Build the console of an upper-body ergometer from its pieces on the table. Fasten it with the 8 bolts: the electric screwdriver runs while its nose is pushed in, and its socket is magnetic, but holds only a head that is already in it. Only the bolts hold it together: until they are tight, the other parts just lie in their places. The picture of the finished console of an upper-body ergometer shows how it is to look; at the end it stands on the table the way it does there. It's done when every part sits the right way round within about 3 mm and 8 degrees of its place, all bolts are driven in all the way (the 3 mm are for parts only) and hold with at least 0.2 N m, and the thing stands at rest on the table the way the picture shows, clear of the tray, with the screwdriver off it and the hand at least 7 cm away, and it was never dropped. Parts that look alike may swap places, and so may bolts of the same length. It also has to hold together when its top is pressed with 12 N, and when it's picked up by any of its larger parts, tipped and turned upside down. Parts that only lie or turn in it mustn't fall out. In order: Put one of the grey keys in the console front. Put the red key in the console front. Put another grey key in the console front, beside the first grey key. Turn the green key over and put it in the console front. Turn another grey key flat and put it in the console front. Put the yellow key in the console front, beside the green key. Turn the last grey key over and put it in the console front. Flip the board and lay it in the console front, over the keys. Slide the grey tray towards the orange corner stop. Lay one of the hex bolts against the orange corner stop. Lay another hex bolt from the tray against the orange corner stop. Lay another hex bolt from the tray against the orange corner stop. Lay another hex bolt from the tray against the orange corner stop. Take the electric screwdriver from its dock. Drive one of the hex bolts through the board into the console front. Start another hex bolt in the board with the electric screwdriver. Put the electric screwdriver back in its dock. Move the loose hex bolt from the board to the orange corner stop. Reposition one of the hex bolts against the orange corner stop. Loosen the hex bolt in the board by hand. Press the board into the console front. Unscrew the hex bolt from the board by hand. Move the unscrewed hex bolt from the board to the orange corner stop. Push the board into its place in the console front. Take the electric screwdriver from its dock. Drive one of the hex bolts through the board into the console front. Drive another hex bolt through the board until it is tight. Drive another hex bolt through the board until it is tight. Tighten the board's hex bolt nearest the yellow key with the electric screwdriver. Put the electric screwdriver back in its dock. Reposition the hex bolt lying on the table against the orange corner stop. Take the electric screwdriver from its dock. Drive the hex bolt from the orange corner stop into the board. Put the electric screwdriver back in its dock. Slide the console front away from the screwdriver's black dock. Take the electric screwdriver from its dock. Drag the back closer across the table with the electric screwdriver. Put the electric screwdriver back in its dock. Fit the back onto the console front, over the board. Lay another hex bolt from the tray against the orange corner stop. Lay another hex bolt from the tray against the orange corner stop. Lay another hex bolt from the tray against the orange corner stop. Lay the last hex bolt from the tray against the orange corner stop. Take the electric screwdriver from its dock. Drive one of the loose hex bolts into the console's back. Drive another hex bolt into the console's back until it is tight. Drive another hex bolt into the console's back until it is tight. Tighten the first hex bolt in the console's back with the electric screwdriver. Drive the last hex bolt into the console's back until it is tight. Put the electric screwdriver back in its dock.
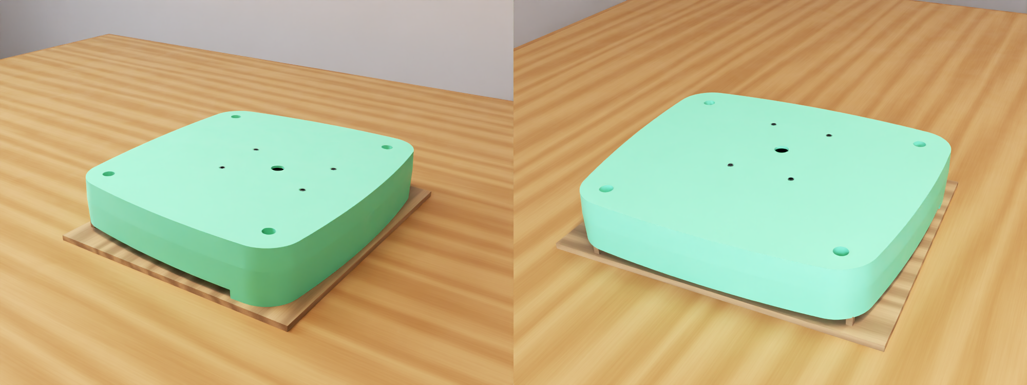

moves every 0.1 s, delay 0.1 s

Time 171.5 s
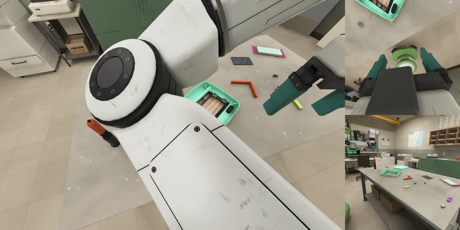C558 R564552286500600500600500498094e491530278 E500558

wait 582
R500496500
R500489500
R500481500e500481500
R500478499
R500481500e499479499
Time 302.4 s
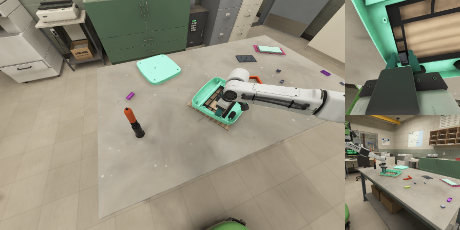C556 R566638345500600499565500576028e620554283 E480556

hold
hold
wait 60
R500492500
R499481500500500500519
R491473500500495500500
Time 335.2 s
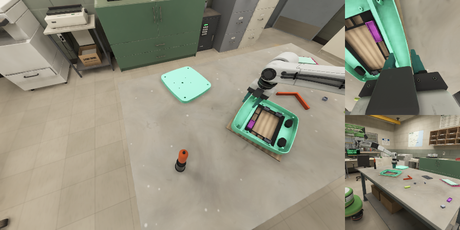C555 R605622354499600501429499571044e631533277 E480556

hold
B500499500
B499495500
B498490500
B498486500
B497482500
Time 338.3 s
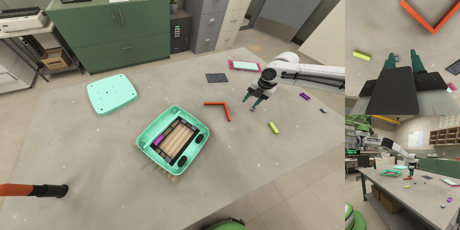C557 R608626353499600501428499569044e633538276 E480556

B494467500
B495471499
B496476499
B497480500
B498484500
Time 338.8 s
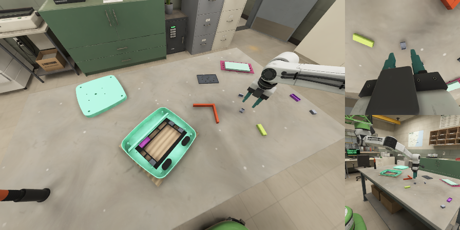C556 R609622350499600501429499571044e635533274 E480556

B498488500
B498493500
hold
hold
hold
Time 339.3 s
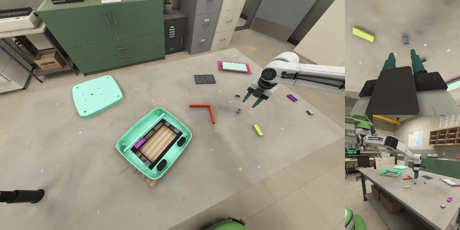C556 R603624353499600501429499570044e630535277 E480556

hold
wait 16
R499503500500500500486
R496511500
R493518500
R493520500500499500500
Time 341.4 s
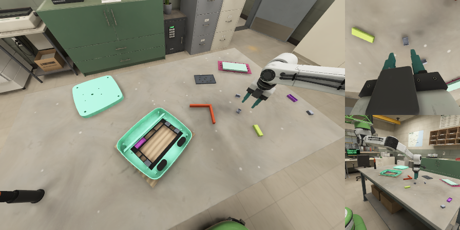C556 R604627352499600500429499570043e630538276 E480556

R493521501
R494521501
R494520501
R495517500
R497513500e495506504
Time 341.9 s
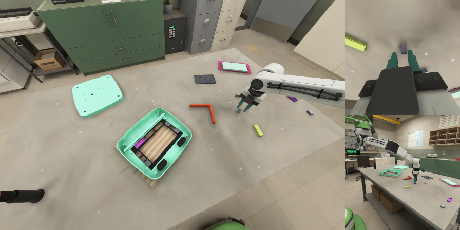C557 R601637352499600500428499570030e627544278 E480556

R499511500
R500508500
hold
hold
hold
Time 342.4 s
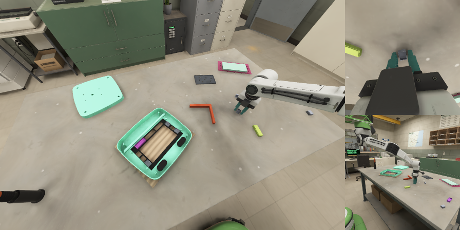C556 R594644350499600501429499571030e619549276 E480556

R500500500
R500500500500499500479
hold
hold
hold
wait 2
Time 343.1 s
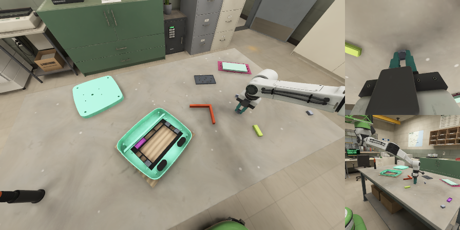C556 R594644350499600500429499570019e619549276 E480556

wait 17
R500498500
R500489500
R498477499
R487471493500496499500
R474471486499492499500e506479499
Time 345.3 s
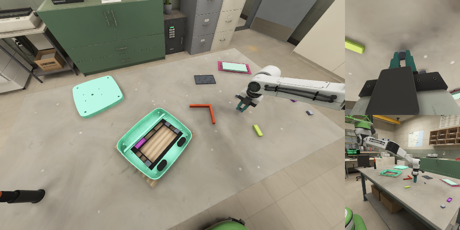C556 R592637349500600501427499568019e621544275 E480556

R464478481499488499500
R459485478499485499500
R455491476500484499500e497491505
R455493475500484499500
R455494476499484499500
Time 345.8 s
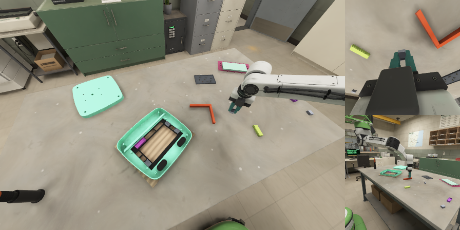C557 R579628341502600501413501549019e628537278 E480556

R454496477499484499500
R454496477499484499500
R456496476500484499500e485498517
R456498476500484499500
R455500477499484499500
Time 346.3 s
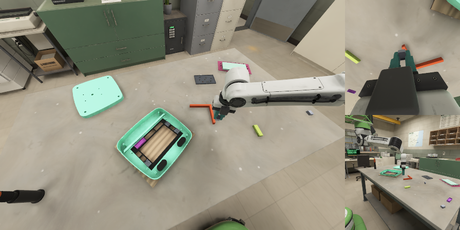C556 R556626329504600501403504522019e622536285 E480556

R454500477499484499500
R454499476499483499500
R454498476499483499500
R455498476499484499500
R454498476499484499500
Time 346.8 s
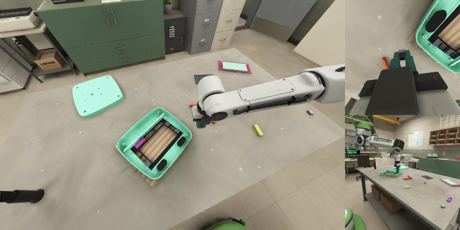C556 R532625317506600501400506492019e609537297 E480556

R454498477499484499500e458502523
R454500476499484498500
R454501475499484498500
R454503474499484499500
R455505475498484499500
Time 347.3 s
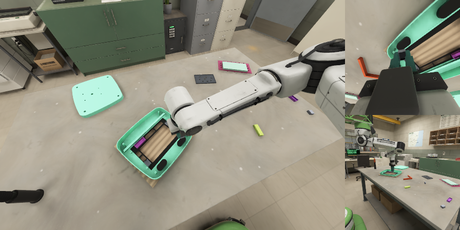C557 R508624304509600502407509464019e587539308 E480556

R455506476498484499500
R454507476499484499500
R455508476499484499500
R456508476499484499500e445505500
R457509477499485499500
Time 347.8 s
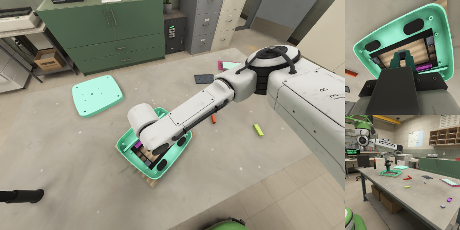C556 R482628290511599502424510436018e554545312 E480556

R458510478499486499500
R466509482499488499500
R476506487499491500500
R487503494
R495501498500499500500
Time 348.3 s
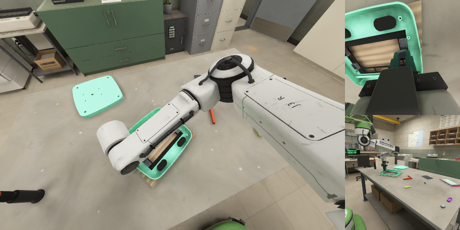C556 R467633282512599502437510423019e536549309 E480556

hold
hold
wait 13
R500501500
R500503501501499499500
R500504502501499498500
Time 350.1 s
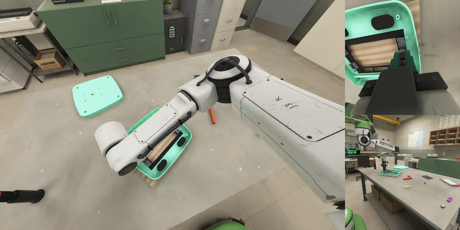C556 R467634282513599503437510423019e535549309 E480556

R500505502
R500505502501500499500
R499505502501499499500
R498505501501499498500
R498505501
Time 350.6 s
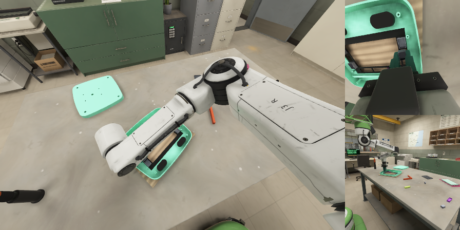C556 R467636283515599505438513422019e533550308 E480556

R499503500
R500502500
R500502500
R500503500
R501503500
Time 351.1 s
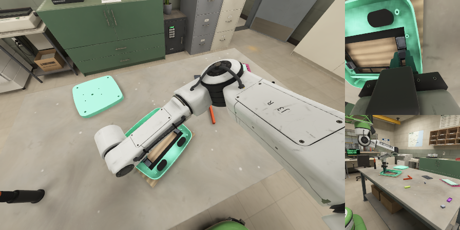C556 R466638283516599505439514422019e532551308 E480556

hold
R500500500
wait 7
R499500500
R497500500
hold
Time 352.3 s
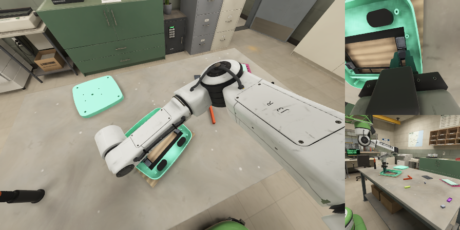C556 R466638283517598505439514422019e532551308 E480556

R496500500500500502500
hold
R497501501499500503500
R498501501499500505500
R498502501499500506500
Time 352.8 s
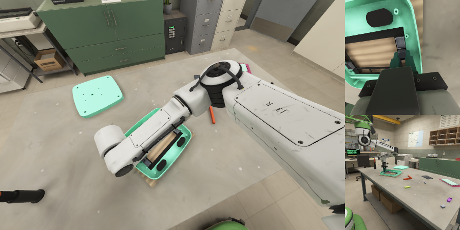C556 R465638283515599504438513423018e533551308 E480556

R499502501499500506500
R499503500499500505500
R500503500499500505500
R500503500499500505500
R500504500498500505500
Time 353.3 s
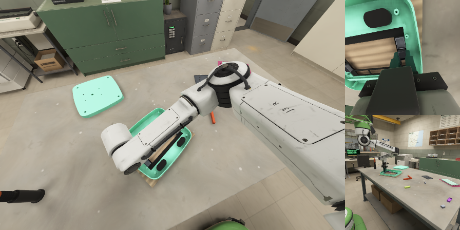C556 R464638284507600503437507422018e536552310 E480556

R500504500498500505500
R500504500499500505500
hold
hold
hold
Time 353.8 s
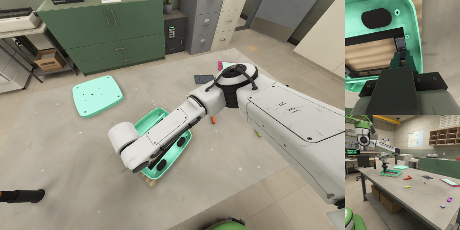C556 R465638284500600501437501422018e542554310 E480556

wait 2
R500504500500500501515
R500504500500500501507
hold
R500503500
hold
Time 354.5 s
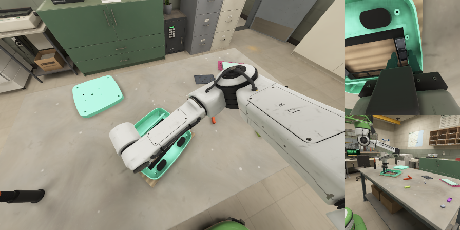C557 R466640283500600501437500423034e543554309 E480556

hold
hold
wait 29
R501498500
R502497500
R501497500
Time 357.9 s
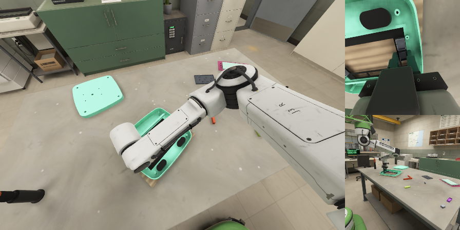C556 R466639283499600501437500423026e544554309 E480556

R500498499499500499500
R500499499
R500500500500500500500
hold
hold
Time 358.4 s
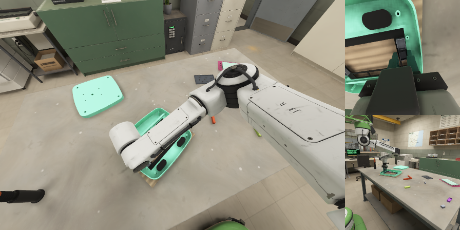C556 R466639283500600500437500423026e544554309 E480556

R500500500500500500484
hold
hold
hold
hold
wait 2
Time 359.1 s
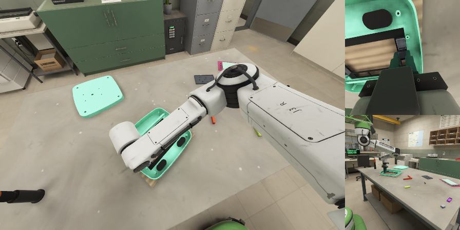C556 R465638284500600500437500422019e542554310 E480556

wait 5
R500499500500500499500
R500494500501499497500
R501488500501499494500
R501487499502500491500
R501489500503500490500
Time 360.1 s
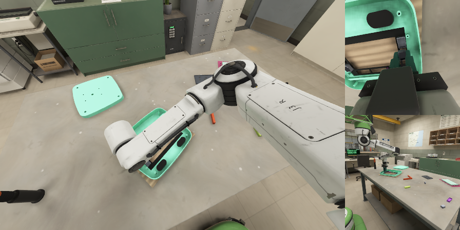C556 R466635283508600502437506422019e539550310 E480556

hold
hold
hold
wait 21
R499502499500499499500
R499505499
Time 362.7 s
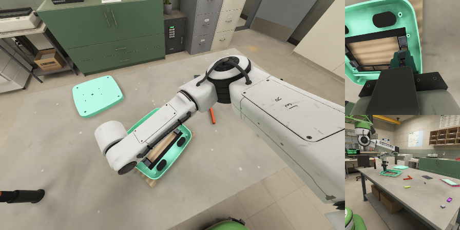C556 R466633283513599504438511422019e536549309 E480556

R499506500500499499500
R500505500500499499500
R499505499
R499505499500499500500
R499504499
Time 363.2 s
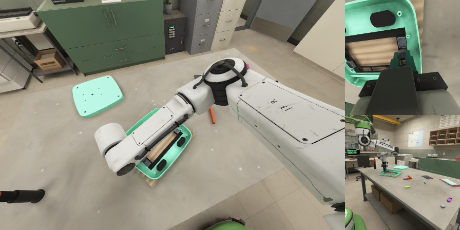C556 R466636283515599504440512421019e534550308 E480556

hold
R500502500
R500502501
R500502500
R500502500
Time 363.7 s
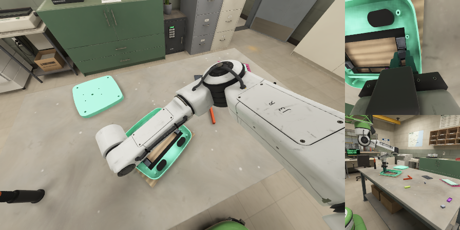C556 R466638283514599504440512421019e533551308 E480556

hold
R500499500
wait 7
R499500500
R498500500
R496499500
R496500500
